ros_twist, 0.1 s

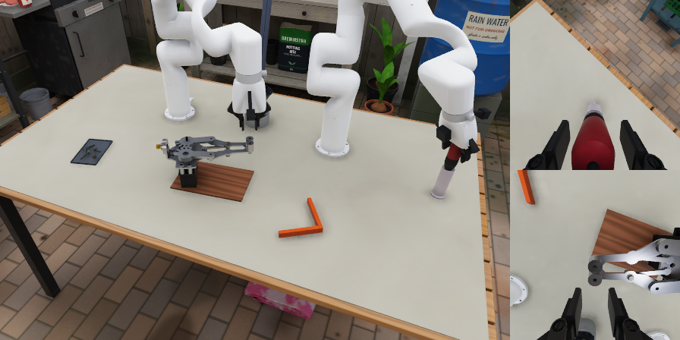R 311 95 207, 0 1 -100, 43 -90 -1, 35. L 188 711 186, -26 27 -93, 71 71 0, 65. Camera 1285 499 881, -72 -28 -64, -37 93 0

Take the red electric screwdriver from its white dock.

right_twist: {linear: {x: 0.000, y: 0.000, z: 0.000}, angular: {x: 0.00, y: 0.00, z: 0.00}}
right_gripper: {position: 0.035}
left_twist: {linear: {x: 0.000, y: 0.000, z: 0.000}, angular: {x: 0.00, y: 0.00, z: 0.00}}
left_gripper: {position: 0.025}
